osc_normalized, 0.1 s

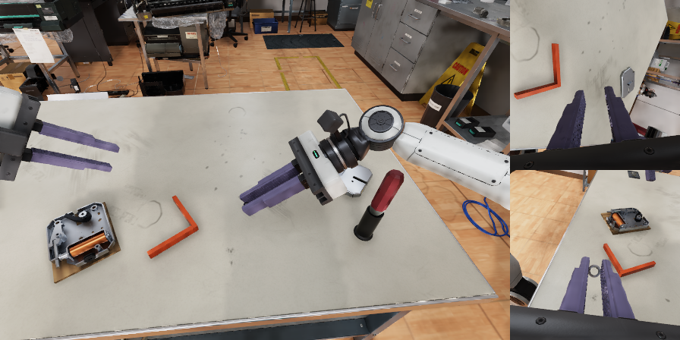R 441 27 965, -20 82 -54, 97 24 -1, 17. L 497 304 1020, 42 -61 -67, 58 -39 72, 30. Base. Camera 151 4 1340, 71 3 -70, 4 -100 0

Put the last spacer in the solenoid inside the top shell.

[0.014, 0.025, 0.047, 0.077, 0.052, -0.062, 1.00, -0.010, -0.073, -0.021, -0.112, -0.009, -0.029, 0.53, 0.000, 0.000, 0.000]
